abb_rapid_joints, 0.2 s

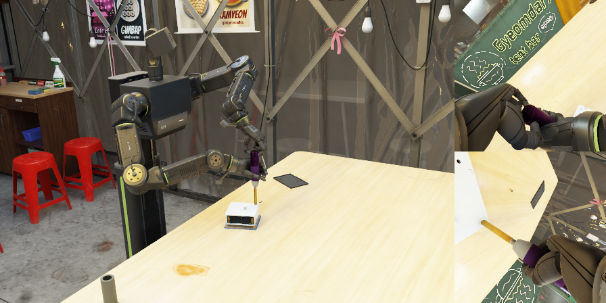R joints 32 31 -44 104 -141 36 103, 597 -58 169, 93 4 -36, -10 98 -14, 0, tips 13 37 101, 18 42 104, 5 38 101, -10 40 102, -23 39 90. L joints 112 5 -116 89 73 -63 91, 563 -58 253, 0 0 -100, -100 1 0, 16, tips 14 -19 91, 14 -58 92, 5 -38 53, -9 -36 47, -18 -35 43. Torso joints 725. Base. Camera 1445 -1531 837, -54 78 -31, 83 55 -5
T_ROB_R: MoveAbsJ [32.3,31.3,-44.0,104.0,-140.9,36.3,102.6], vmax, fine, tool0;
T_ROB_R: g_MoveTo 0.0;
T_ROB_R: Set_thumb [13.1,37.5,101.4];
T_ROB_R: Set_index [18.0,42.0,103.9];
T_ROB_R: Set_middle [4.6,37.5,100.8];
T_ROB_R: Set_ring [-10.5,39.8,102.1];
T_ROB_R: Set_little [-22.9,38.5,90.3];
T_ROB_L: MoveAbsJ [111.7,5.2,-116.1,88.6,73.4,-62.8,90.7], vmax, fine, tool0;
T_ROB_L: g_MoveTo 15.9;
T_ROB_L: Set_thumb [14.4,-19.5,90.9];
T_ROB_L: Set_index [14.0,-58.4,91.7];
T_ROB_L: Set_middle [5.1,-37.5,53.1];
T_ROB_L: Set_ring [-8.8,-35.5,47.2];
T_ROB_L: Set_little [-18.3,-35.2,43.0];
Set_torso [724.7];
Set_base [0.0,0.0,0.0];

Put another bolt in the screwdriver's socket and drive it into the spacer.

T_ROB_R: MoveAbsJ [32.4,31.3,-43.9,104.4,-140.9,36.6,102.7], vmax, fine, tool0;
T_ROB_R: g_MoveTo 0.5;
T_ROB_R: Set_thumb [15.2,62.2,88.1];
T_ROB_R: Set_index [15.0,20.0,89.9];
T_ROB_R: Set_middle [4.1,35.5,99.7];
T_ROB_R: Set_little [-22.9,36.7,89.4];
T_ROB_L: MoveAbsJ [111.6,5.2,-116.2,88.6,73.4,-62.8,90.6], vmax, fine, tool0;
T_ROB_L: g_MoveTo 1.1;
T_ROB_L: Set_thumb [15.7,-43.4,78.9];
T_ROB_L: Set_index [19.4,-33.9,77.2];
T_ROB_L: Set_middle [5.1,-37.1,53.5];
T_ROB_L: Set_ring [-9.0,-35.7,46.9];
T_ROB_L: Set_little [-17.9,-34.4,43.7];
